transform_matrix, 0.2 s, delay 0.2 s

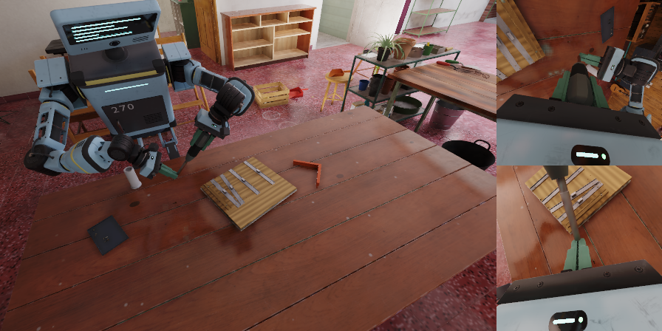R 526 78 140, 17 66 -73, 97 -25 0, 1. L 556 190 271, -15 -60 -79, -20 -76 62, 34. Base. Camera 1260 88 766, -70 29 -66, 40 91 -3
right matrix: 0.185 0.967 0.174 0.526 0.708 -0.254 0.659 0.078 0.682 0.001 -0.732 0.140; gripper: 0.001
left matrix: 0.968 -0.199 -0.150 0.556 -0.249 -0.763 -0.597 0.190 0.004 0.616 -0.788 0.271; gripper: 0.034
base: 0.000 0.000 0.000

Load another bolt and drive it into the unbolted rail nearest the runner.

right matrix: 0.180 0.968 0.176 0.524 0.701 -0.252 0.667 0.076 0.690 0.003 -0.724 0.139; gripper: 0.000
left matrix: 0.968 -0.199 -0.151 0.555 -0.250 -0.762 -0.598 0.187 0.004 0.617 -0.787 0.269; gripper: 0.000
